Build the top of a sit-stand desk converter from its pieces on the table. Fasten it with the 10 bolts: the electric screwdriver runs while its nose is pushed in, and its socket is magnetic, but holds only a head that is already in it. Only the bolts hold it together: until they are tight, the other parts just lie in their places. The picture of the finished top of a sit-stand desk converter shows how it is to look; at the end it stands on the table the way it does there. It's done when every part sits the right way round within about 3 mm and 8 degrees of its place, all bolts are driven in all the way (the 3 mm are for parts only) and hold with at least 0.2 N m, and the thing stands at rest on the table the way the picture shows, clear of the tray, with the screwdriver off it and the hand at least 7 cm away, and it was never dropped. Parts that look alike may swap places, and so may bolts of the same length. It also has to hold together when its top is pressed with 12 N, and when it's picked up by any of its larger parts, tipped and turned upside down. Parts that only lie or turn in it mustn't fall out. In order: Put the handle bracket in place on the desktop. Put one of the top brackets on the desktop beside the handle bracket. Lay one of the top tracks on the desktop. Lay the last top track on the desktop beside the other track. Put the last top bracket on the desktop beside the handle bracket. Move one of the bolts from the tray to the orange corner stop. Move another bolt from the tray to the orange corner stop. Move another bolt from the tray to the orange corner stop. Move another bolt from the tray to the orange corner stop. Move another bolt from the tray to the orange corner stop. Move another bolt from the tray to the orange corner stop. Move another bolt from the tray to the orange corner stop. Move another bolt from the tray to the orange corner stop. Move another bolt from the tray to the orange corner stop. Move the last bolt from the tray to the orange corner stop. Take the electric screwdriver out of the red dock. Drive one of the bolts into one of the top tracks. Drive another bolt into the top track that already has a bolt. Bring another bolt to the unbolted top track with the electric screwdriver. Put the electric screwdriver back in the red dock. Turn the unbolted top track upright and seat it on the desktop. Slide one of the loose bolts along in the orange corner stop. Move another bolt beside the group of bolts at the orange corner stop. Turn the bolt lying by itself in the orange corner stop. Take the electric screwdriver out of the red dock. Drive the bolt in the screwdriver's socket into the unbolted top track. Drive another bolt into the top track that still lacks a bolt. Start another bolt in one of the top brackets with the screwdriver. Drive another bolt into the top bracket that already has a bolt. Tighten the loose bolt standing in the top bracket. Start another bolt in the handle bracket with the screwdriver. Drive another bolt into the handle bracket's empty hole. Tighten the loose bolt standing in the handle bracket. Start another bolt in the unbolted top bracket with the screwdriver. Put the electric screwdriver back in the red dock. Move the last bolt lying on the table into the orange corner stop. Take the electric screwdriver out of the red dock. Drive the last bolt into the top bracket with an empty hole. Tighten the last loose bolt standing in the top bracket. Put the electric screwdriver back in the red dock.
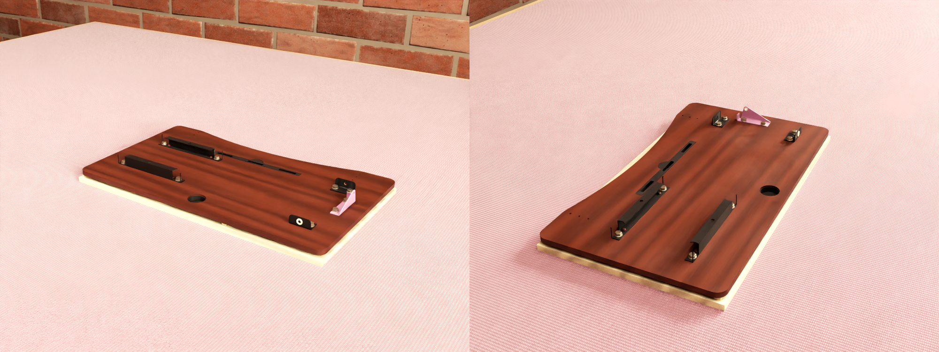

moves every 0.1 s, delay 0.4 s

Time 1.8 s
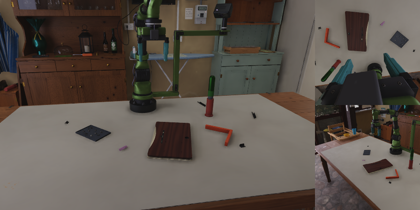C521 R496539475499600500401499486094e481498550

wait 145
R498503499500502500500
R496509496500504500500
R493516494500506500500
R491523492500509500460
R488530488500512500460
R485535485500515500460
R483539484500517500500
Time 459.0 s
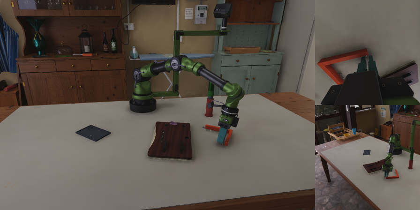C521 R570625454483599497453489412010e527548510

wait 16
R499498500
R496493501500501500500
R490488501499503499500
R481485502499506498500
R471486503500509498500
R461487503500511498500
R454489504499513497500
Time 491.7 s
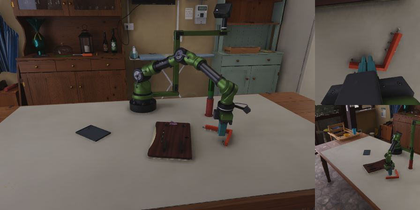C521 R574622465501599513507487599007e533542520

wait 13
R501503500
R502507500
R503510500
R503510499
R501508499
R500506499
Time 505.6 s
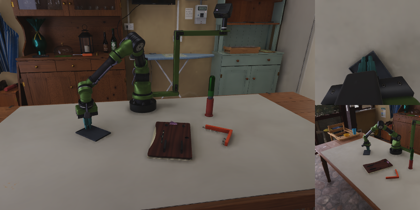C521 R411627493487597522587501549007e474523505

R511487486500498500500
R518488476500497500500
R524490470500496500500
R530491467500495500500
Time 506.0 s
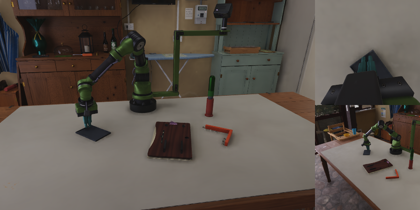C521 R411623493487597522587501549007e475522506

R534493466500495500500
R537495466500495500500
R539496468500495500500
R541495471500495499500
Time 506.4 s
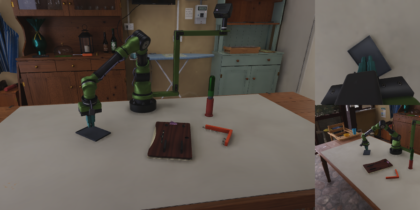C521 R420618482486597521585501553007e481521507

R543495472500496499500
R544496474500496500500
R546497477500495500500
R547497479500495500500
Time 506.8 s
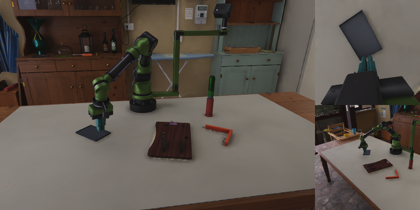C521 R436616467484597520580501560007e489523507

R547498480500495500500
R547499484500496500500
R546498488500496499500
R547499490500495499500
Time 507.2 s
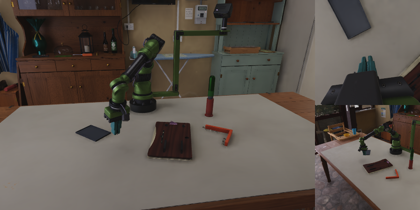C521 R456614455483597518576501565007e498525507

R549501491499495500500
R551501494499496500500
R551501497500496500500
R551501499500496500500
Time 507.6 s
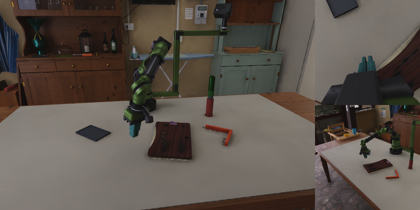C521 R477613448482597517571500570007e505528507

R551501501500496500500
R551501503500496499500
R551501505500496499500
R550501508500496500500
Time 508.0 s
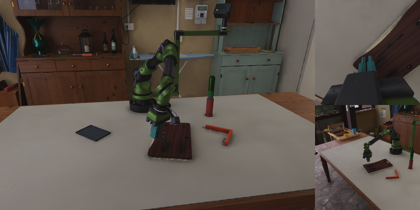C521 R499614445481597516566501575007e514532509

R549501510500495500500
R548502512500496500500
R547502514500496500500
R546503517500496500500
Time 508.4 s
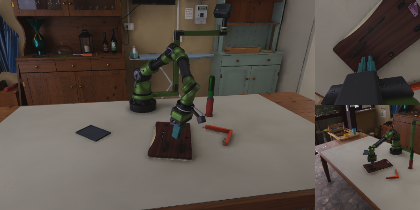C521 R522614447480597514561501579007e521536512

R546504519500496499500
R546505521500496499500
R545506523500496500500
R542507525500496500500
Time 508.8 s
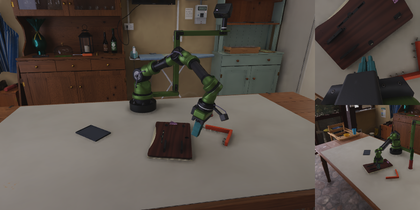C521 R543615452479597513556501583007e528540515

R538508525500497500500
R533508522500497500500
R525509518
R516509512500499499500
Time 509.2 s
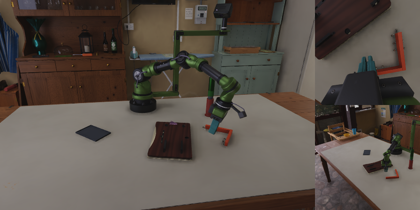C521 R564617462478597512551501586007e535546519

R510507507500499499500
R504504503
R501501501
hold
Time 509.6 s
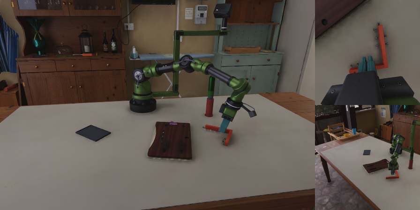C521 R577621470478597511548501588007e540552523

hold
hold
hold
hold
hold
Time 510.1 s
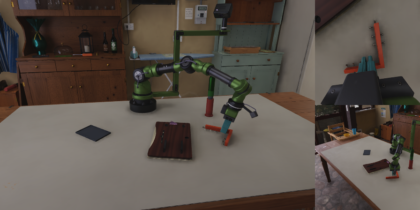C521 R578623472478597511547501588007e541553524

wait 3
R501503499
R501507498
R501510498
R502509499
R502507499
R501505500
R500503500
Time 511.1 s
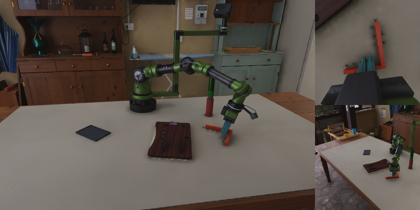C521 R578625471478597511547501588007e541554523

R500501500500500500504
hold
hold
R500498500
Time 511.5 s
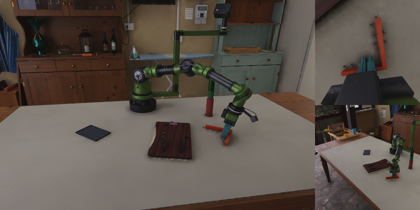C521 R579627471478597511547501588007e541557522

R500495500
R500493500
R500494500
R501496500
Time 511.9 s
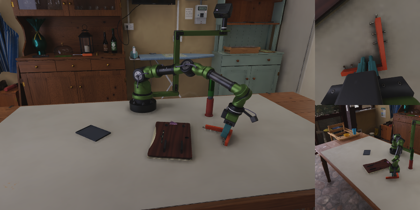C521 R579627471478597511547501588011e541557522

hold
hold
hold
hold
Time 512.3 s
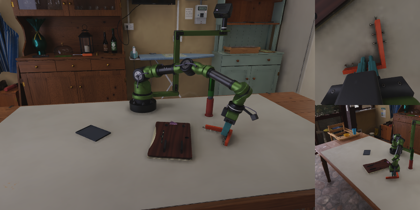C521 R579625471478597511547501588011e541556522

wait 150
R500499500
R500493500
R500487501
R499483505500504500500
R498481511500508500540
R497480516501512501540
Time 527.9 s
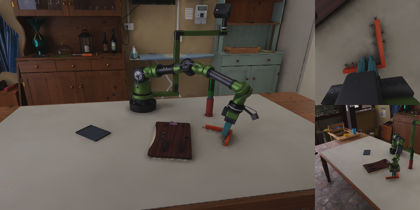C521 R579624471478597511547501588011e541556522

R497480519501515501540
R497480520501517502540e495477511
R497481522502517502540
R495483522503517503535e492480506
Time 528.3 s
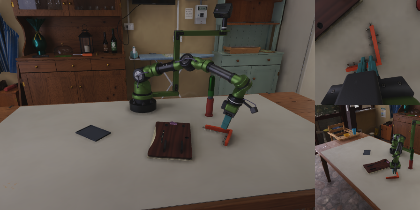C521 R579616474480597512554501584011e541550525

R496484523504517504500
R496485522505516504500
R496486522507516504500
R497486522508515504500
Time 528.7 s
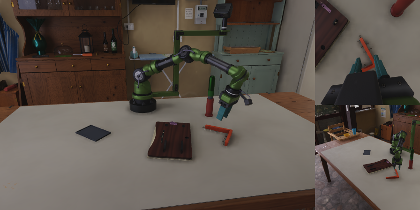C521 R577608483481596520574501567046e539540530

R498487522509515504500
R498488521510514504500
R498489520511513504500
R498489519512513504500
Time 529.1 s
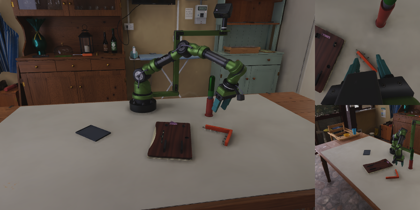C521 R576602493483593532588500547051e537534533

R498489519512513504500
R498490518513512503500
R499490517514511502500
R499491516514511501500
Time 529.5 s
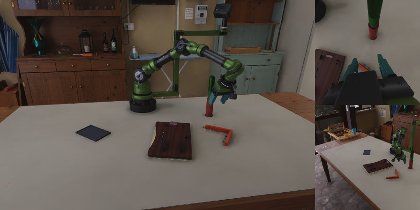C521 R575596502486586549596500527060e536532534

R499492515514511501500
R500492514514510501500
R500492513513509500500
R500494511512507499500
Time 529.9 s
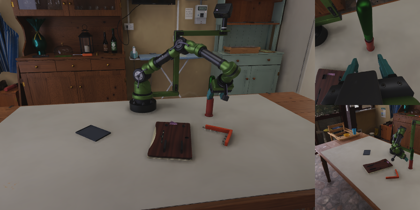C521 R575592510494574567600500509060e534530532

R500496508510506500500
R500497505507504500500
R500498503504502499500
R500499502
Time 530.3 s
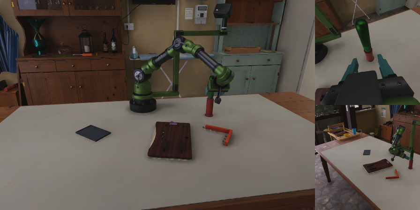C521 R575588516505559581600500494060e531528531

hold
hold
hold
hold
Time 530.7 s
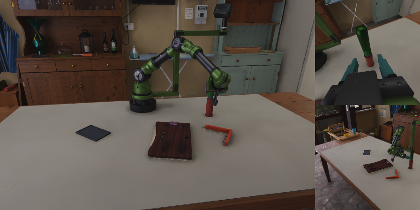C521 R575587519510551586599500489060e530528530

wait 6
R500501502
R500503506
R501506511
R501509516
R502511518
R502511518
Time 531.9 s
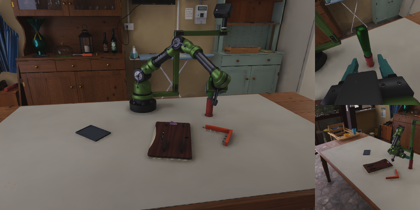C521 R575588519510551586599500489060e531528530

R501510517
R501509516
R502508514
R502507512
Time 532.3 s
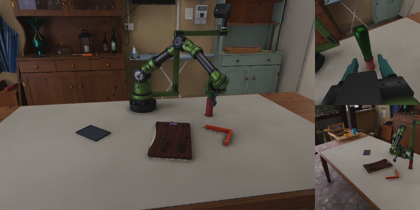C521 R575591525510551586599500489060e533527535

R501505508
R500502504
R500500501500501500460
R500500500500501500460
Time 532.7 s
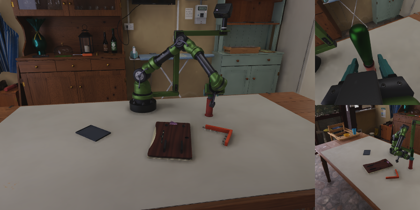C521 R576595532510551586599500489060e535527540

R500500500500500500460
hold
R500500500500500500460
R500500500500500500490
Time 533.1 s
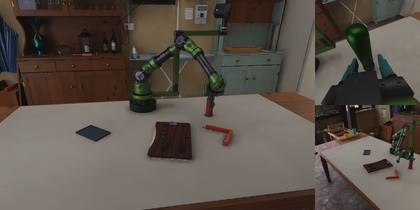C521 R576597535511551585599500488060e535526542

R500500500500500500490
R500500500500500500490
hold
hold
